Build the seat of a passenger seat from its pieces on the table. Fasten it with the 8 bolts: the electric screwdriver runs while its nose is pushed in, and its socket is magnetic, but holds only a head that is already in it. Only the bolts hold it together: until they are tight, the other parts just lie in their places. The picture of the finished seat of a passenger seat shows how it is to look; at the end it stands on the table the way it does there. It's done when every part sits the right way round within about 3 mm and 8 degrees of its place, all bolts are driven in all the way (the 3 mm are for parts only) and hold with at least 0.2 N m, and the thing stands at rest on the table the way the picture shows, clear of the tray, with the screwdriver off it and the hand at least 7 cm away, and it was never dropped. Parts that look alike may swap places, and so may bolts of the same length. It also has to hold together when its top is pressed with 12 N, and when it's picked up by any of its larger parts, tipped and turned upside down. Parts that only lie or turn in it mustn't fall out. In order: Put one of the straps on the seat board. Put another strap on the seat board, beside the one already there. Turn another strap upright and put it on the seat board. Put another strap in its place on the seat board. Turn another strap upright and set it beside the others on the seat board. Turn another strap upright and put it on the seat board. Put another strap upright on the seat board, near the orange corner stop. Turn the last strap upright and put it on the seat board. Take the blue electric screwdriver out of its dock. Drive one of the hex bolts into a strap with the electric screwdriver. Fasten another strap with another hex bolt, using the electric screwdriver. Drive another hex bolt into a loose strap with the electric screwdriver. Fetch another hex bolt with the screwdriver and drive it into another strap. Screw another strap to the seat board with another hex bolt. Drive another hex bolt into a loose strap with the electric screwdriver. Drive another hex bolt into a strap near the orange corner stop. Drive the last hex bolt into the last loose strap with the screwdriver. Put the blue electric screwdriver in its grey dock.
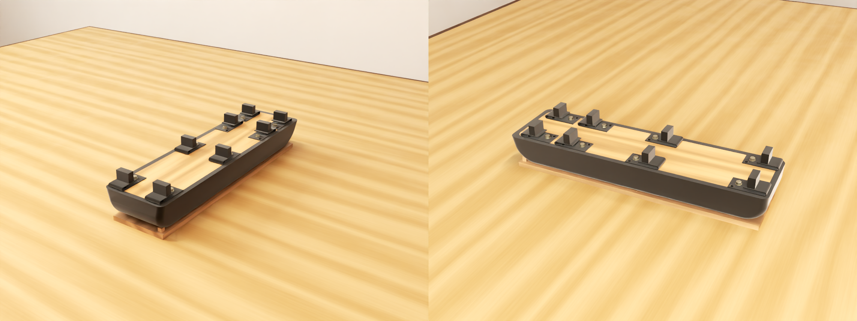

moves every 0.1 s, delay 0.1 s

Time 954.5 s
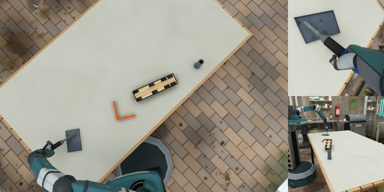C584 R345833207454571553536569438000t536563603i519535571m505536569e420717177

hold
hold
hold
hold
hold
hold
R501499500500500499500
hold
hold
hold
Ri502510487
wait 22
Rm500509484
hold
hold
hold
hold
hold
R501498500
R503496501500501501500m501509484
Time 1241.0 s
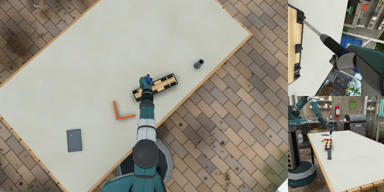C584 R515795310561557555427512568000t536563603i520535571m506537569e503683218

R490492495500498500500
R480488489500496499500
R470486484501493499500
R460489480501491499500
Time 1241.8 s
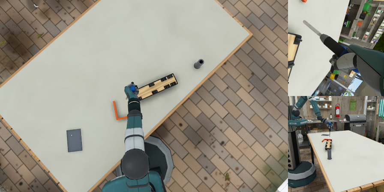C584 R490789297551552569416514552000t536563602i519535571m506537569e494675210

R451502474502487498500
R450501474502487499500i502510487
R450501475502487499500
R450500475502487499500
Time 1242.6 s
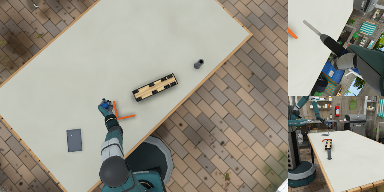C584 R449790277525543587403517519000t536563603i520535571m506537569e476674204

R449502475502486499500
R449502475502486499500m500509485
R450501474503486500500
R449500474503487500500
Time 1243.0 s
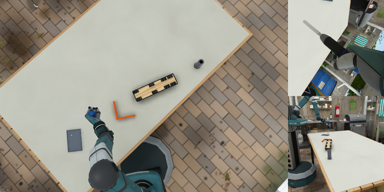C584 R428791267508538592402519501000t536563603i520535571m506537569e467676201

R449499474502487500500
R449499473502487499500
R449500473503487499500i501510487
R449502473503487500500
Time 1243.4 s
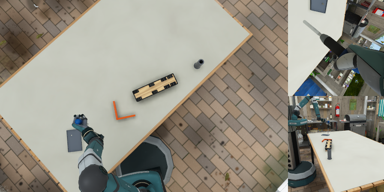C584 R407790257491534594404521483000t536563603i520535571m505537569e458678197

R449503473502488500500
R450504474502488500500
R452507475503489500500
R458510477503490500500
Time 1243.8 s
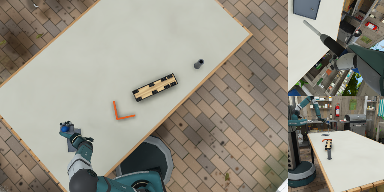C584 R386792247476529593408523469000t536563602i519535571m505537569e449682192

R465514480502492500500
R475513484501494500500
R484511489
R492506494499498500500
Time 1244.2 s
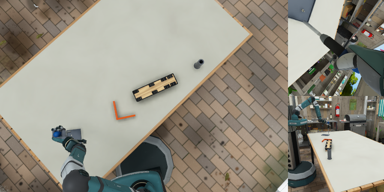C584 R373797240467525591411524461000t536563602i519535571m505537569e440689190

hold
Ri502510487
hold
hold
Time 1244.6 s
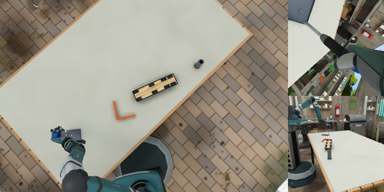C584 R372798239466526590412524460000t536563603i520535571m505537569e439691190

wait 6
R500499499499500499500
hold
hold
hold
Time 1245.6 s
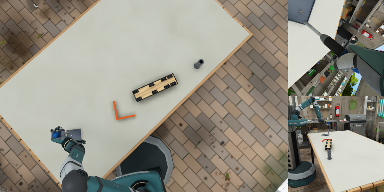C584 R372798239466526590412524460000t536563602i519535571m505537569e439690189

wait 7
Ri501510487
hold
hold
hold
hold
Rm501509486
hold
hold
hold
hold
hold
Ri502510487
hold
hold
hold
hold
hold
hold
R501500495500499500500
R501502490
R501505484499498500500
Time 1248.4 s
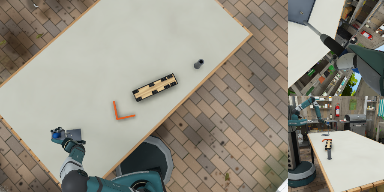C584 R372799238465526590412524459000t536563603i520535571m506537569e439690189

R500508481499497500500
R500510484499497500500
R500509491
R501506497m500508485
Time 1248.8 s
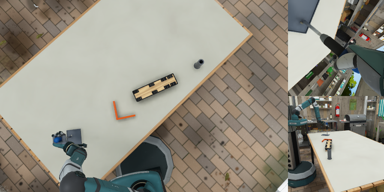C584 R372802231462526589414524456000t536563603i520535571m506537569e436692187

R502503500
R503500502500500500500i501510487
R503500503500501500500
R503500504
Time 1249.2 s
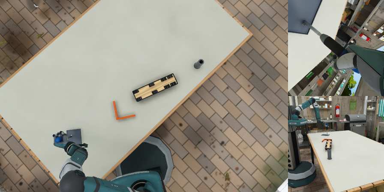C584 R373804232462526589413524456000t536563602i520535571m505536569e436694188

R503500505499501499500
R502500506
R501499506500501500500
R500499505
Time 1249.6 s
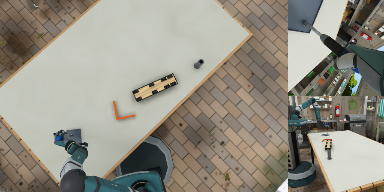C584 R373804234464526589413524458000t536563602i519535571m505536569e436694189

R499499505
hold
R500498502499500500500
R499494498
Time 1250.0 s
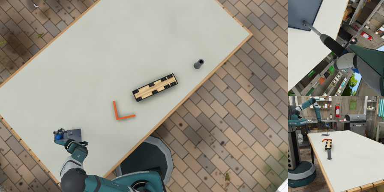C584 R373804236465526590412524458000t536563602i519535571m505536569e436694190

R498491494500499500500
R497491491500498500500
R495494491499498500500
R496496494
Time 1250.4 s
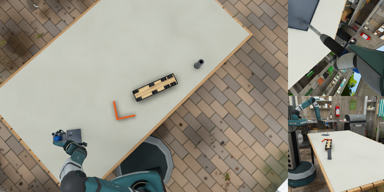C584 R372801234463526589413524457000t536563602i519535571m505536569e437692188

R498498497
hold
hold
Ri502510487
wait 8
Rm501509486
hold
hold
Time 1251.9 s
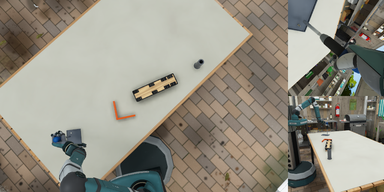C584 R371800233462526589413524456000t536563603i520535571m506537569e437691187

hold
hold
hold
hold
hold
Rm500509486
hold
hold
hold
hold
hold
Ri501510487
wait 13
R501499504
R503500510500502500500
R505502515499503500500
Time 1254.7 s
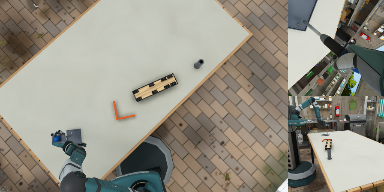C584 R371800234463526589413524457000t536563602i519535571m505537569e437691188

R505504518499503499500
R504505514500503499500
R503507508
R502507502
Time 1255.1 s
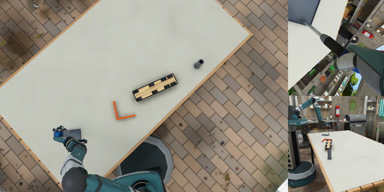C584 R373802240467526591411524461000t536563602i519535571m505537569e438693191

R501506499
R501504497500499500500
R501503495
R500503494i502510487
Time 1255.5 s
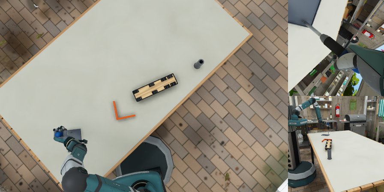C584 R373803240467527590411524460000t536563603i519535571m505537569e437694191

R500503494501498500500
R499503494
R497503494501498500500
R496503495
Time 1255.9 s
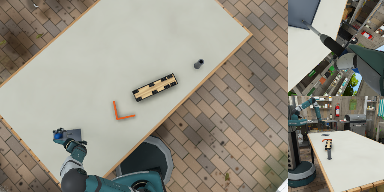C584 R372803237465527590412524459000t536563603i519535571m505537569e437693190

R496503497
R495503497501499500500
R495503497
R495502498501499501500
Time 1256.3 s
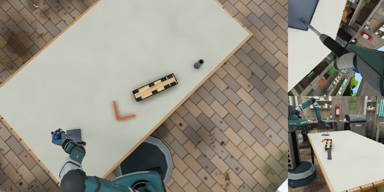C584 R370803235464527589413525457000t536563603i519535571m505537569e436693189

R496502500
R497502501m501509486
R499500501
R497497501
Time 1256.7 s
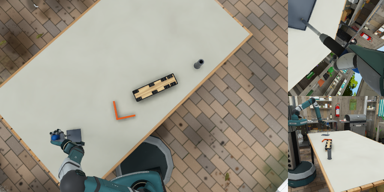C584 R368802235463527589413524457000t536563603i520535571m505537569e436694188

R494494502
R491493503501499501500
R490494502
R493496501
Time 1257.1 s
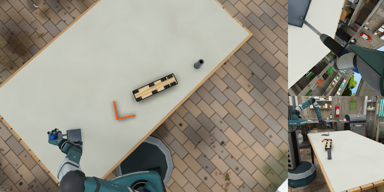C584 R365800236462526589413524456000t536563603i520535571m506537569e436693188

R497498500
R499499499
hold
hold
hold
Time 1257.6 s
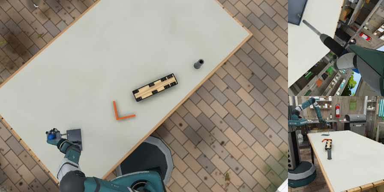C584 R364800236462526589413524456000t536563603i520535571m506537569e436693188

hold
hold
hold
hold
hold
Ri502511488
hold
hold
hold
Rm500508485
hold
hold
hold
hold
Ri501510487
hold
hold
hold
hold
hold
Ri502510487
hold
hold
hold
hold
Rm501508485
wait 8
R502499499
R506500497
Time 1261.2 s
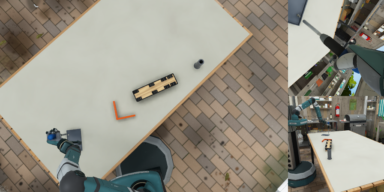C584 R364800236462526589413524456000t536563603i520535571m506537569e436693188

R509502496
R509504497
R507506498500500501500
R504506499
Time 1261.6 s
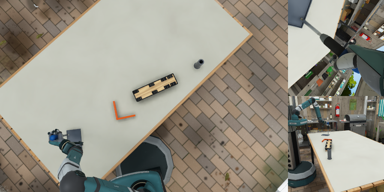C584 R367801235462526589413524456000t536563603i520535571m506537569e436693188

R502504499499500500500i501510487
R503504500
R506504501
R510503501500501500500
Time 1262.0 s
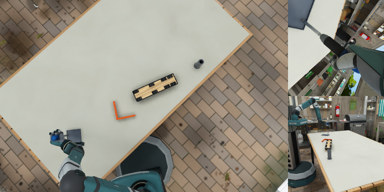C584 R368802235462526589413523457000t536563602i519535571m506536569e435694188

R514503502
R517502502501501500500
R519502502501502500500
R520503503501502499500
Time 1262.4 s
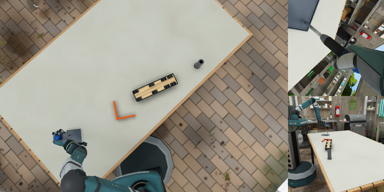C584 R373802235464526590412523458000t536563602i519535571m506536569e437693189

R519502504501502499500
R517502504m500509486
R513502503501501500500
R509502502501501500500
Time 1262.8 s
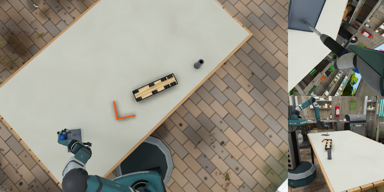C584 R380802236467527591411523461000t536563602i519535571m505536569e439692190

R505501502
R503500502
R501498502
R497496504
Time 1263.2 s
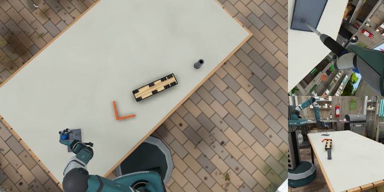C584 R383802236468527591411523462000t536563603i519535571m505537569e439691191

R494495506
R493495506
R495496505
R498498502500500500500i502510487
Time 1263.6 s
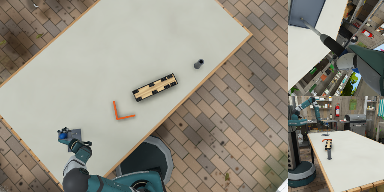C584 R380800238468525591411523462000t536563603i519535571m505537569e440691191

hold
R500500499
hold
hold
hold
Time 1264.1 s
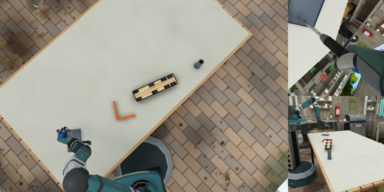C584 R380800239468525591411524462000t536563603i520535571m505537569e440691191

hold
Rm501509486
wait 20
Ri501510486
hold
hold
Rm500508485
hold
hold
hold
Ri502510487
hold
hold
hold
hold
hold
R502500501
R504502502499501499500
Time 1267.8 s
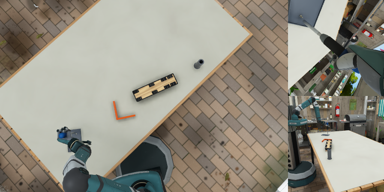C584 R380800239468525591411524462000t536563603i520535571m505536569e440691191

R505505502
R504507501
R502505500
R501502499499500500500m501509486
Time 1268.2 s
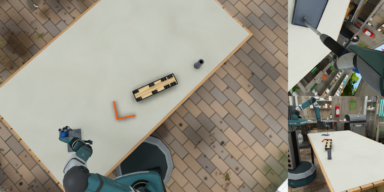C584 R382803240469525592410524463000t536563603i520535571m505536569e439692192

R502501497
R502500494
R501500493499499500500
R500500493
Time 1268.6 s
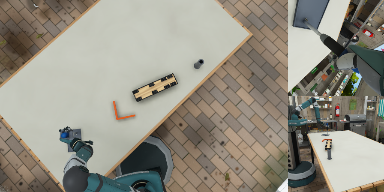C584 R382803238469526591410524463000t536563603i520535571m506537569e439693192

R499499493500499500500
R497499493500498500500
R496499493
R496499494499499500500
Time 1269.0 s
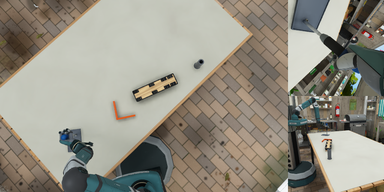C584 R381804236467525591411524461000t536563603i520535571m506537569e438693191

R495499495499499500500m500509486
R495499496
R494499496499499499500
R494499497499499499500
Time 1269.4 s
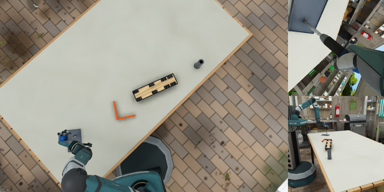C584 R379803234465526590412524459000t536563603i520535571m505537569e437693190

R495499498500499500500
R496499499
hold
R499498498
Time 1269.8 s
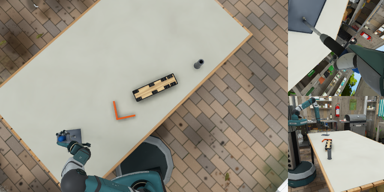C584 R377803234464525590412524458000t536563603i520535571m505537569e437693189

R499494495499499500500
R499490492
R499491490499498500500
R499494489
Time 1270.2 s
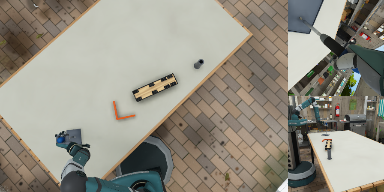C584 R377801231463526589413523457000t536563603i520535571m505537569e438691188

hold
R499498498500499499500
hold
R500499499499500500500
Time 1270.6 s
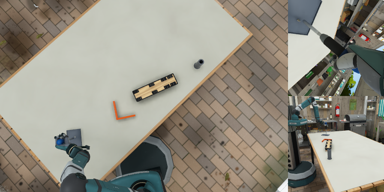C584 R376800229462526589414524456000t536563603i520535571m505537569e438689187

hold
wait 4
Ri501511488
hold
hold
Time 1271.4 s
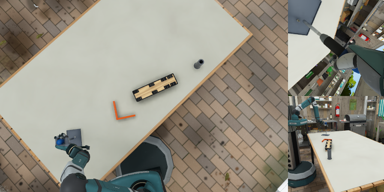C584 R376800229462526589413524456000t536563602i520535571m505537569e438689186

hold
Rt499502499
hold
Ri502510487
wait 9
Rm501508485
hold
hold
hold
hold
hold
hold
hold
Ri501510486
hold
hold
hold
hold
hold
hold
hold
hold
R502499501i502510487
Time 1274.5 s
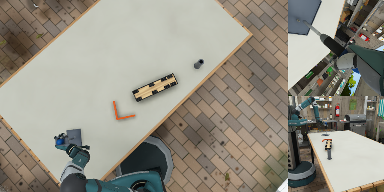C584 R376800229462526589413524456000t536563602i519535571m506537569e438689186

R505500505500501500500
R507502509500502500500
R507505511499503501500
R506506510
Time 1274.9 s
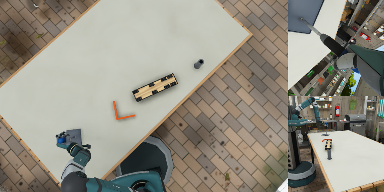C584 R379801232464525590412524458000t536563602i520535571m506537569e438690188

R504507505500501500500
R503507501
R502505499m500509485
R502504497
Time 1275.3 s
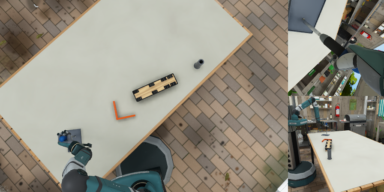C584 R380802233465526590411523459000t536563602i520535571m506536569e438692190

R501504496501499500500
R501504495
R501504494501498500500
R500504494
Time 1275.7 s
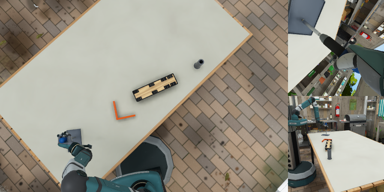C584 R380802231464527589412523458000t536563602i520535571m505537569e438691189

R498503495501498500500
R497503495
R496503496501498500500
R495503497
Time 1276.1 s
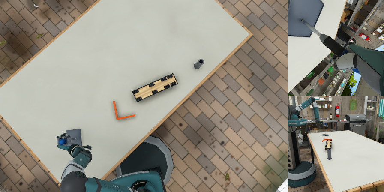C584 R378803229463527589413523456000t536563602i520535571m505537569e437691188

R494503498
R495503499501499501500
R495502499m501509486
R496502500
